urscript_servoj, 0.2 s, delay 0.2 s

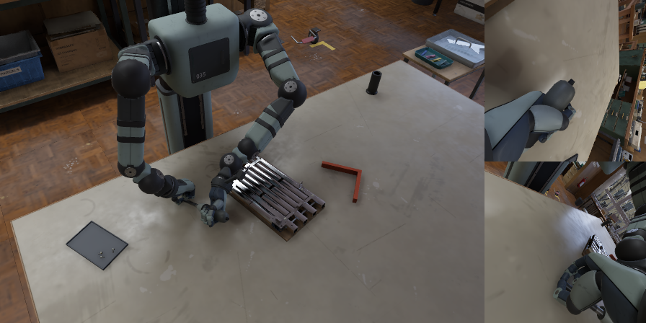R joints 120 17 -21 109 -45 -28 -118, 374 -246 -2, 6 2 -100, -26 96 0, 0, tips 16 33 90, 16 43 91, 6 38 53, -9 36 47. L joints 75 -4 65 75 -7 26 64, 516 -257 65, 31 -93 21, -46 5 89, 0, tips 31 -55 85, 16 -28 62, 5 -27 61, -7 -24 57. Torso joints 654. Base. Camera 1101 -506 939, -59 38 -71, 54 84 1
servoj([2.0990, 0.2964, -0.3694, 1.8991, -0.7843, -0.4895, -2.0561]) # right
rq_move(255) # right
set_thumb([0.016, 0.033, 0.090]) # right
set_index([0.016, 0.043, 0.091]) # right
set_middle([0.006, 0.038, 0.053]) # right
set_ring([-0.009, 0.036, 0.047]) # right
servoj([1.3082, -0.0678, 1.1332, 1.3103, -0.1223, 0.4518, 1.1228]) # left
rq_move(255) # left
set_thumb([0.031, -0.055, 0.085]) # left
set_index([0.016, -0.028, 0.062]) # left
set_middle([0.005, -0.027, 0.061]) # left
set_ring([-0.007, -0.024, 0.057]) # left
set_torso([0.654])
set_base([0.000, 0.000, 0.0000])

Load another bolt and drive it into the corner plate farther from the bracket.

servoj([2.0974, 0.2970, -0.3669, 1.8927, -0.7850, -0.4891, -2.0543]) # right
set_thumb([0.016, 0.037, 0.088]) # right
set_index([0.016, 0.041, 0.090]) # right
set_ring([-0.009, 0.036, 0.048]) # right
servoj([1.3086, -0.0714, 1.1367, 1.3327, -0.1129, 0.4731, 1.1272]) # left
set_thumb([0.029, -0.062, 0.081]) # left
set_index([0.018, -0.036, 0.044]) # left
set_middle([0.005, -0.037, 0.046]) # left
set_ring([-0.008, -0.036, 0.046]) # left
set_base([0.000, 0.000, 0.0003])
